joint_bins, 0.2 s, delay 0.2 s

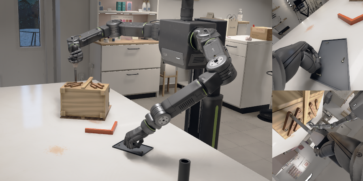R joints 91 64 -107 81 -3 57 -12, 586 -247 289, 78 60 -19, -62 76 -16, 0, tips 13 38 102, 17 47 104, 5 28 97, -11 39 103, -24 40 91. L joints 64 63 -103 85 -73 16 166, 507 310 14, -8 -22 -97, -93 36 0, 0, tips 14 -34 89, 16 -45 91, 6 -38 53, -8 -36 47, -18 -35 43. Torso joints 738. Base. Camera 1152 1484 622, -47 -84 -26, -88 48 4

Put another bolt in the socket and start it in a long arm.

127 128 128 128 128 128 126 0 128 128 128 128 128 128 128 128 128 128 128 128 128 128 128 149 114 89 134 186 101 102 0 128 128 128 128 128 128 128 128 128 128 128 128 128 128 128 131 128 128 128
